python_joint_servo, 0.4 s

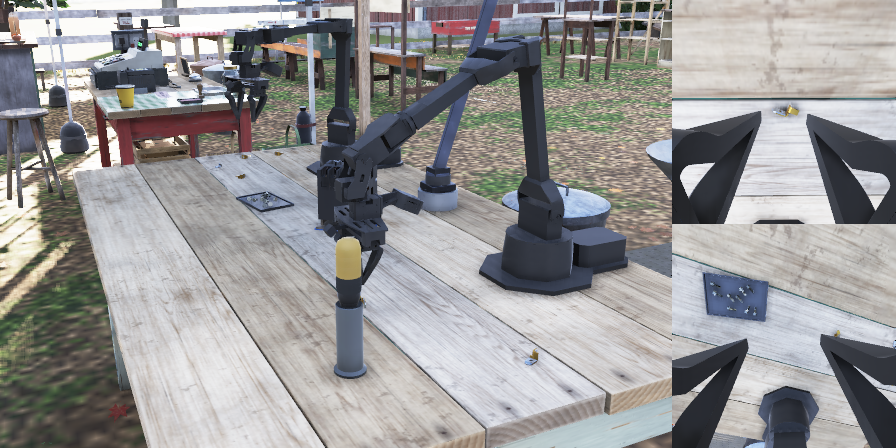R joints 20 -3 97 -1 85 0, 387 -350 211, 4 0 -100, 35 -94 1, 66. L joints 1 10 110 1 60 -2, 431 459 61, 0 -1 -100, -6 -100 1, 41. Camera 897 1484 525, -36 -88 -31, -92 39 -2
right.servo_j([0.357, -0.058, 1.685, -0.009, 1.480, -0.005])
right.gripper.move(0.066)
left.servo_j([0.025, 0.173, 1.914, 0.009, 1.054, -0.038])
left.gripper.move(0.041)

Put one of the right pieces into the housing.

left.servo_j([0.060, 0.315, 1.803, -0.047, 1.203, -0.236])
